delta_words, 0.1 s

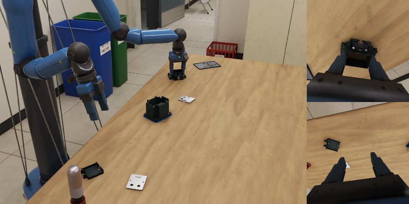R -204 567 1021, 23 97 -9, 36 0 93, 66. L 125 700 1724, -3 99 13, -98 0 -21, 58. Base. Camera 737, -1 46 89, 100 2 0

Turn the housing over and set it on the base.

R right 2 away 3 tipaway 1 L up 5 tipaway 0 close 10 B500500500
